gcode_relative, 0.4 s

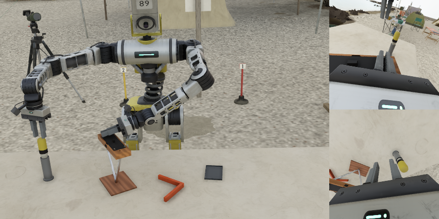R 557 -407 272, 0 0 -100, -33 -94 0, 30. L 453 -169 222, 32 -92 -22, -95 -32 0, 6. Base. Camera 1914 204 922, -92 -7 -38, -5 100 -4

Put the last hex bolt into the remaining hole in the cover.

T2 G91 G1 X-0.1 Y-1.5 Z-2.5 A0.0 B0.0 C0.0 S3.4
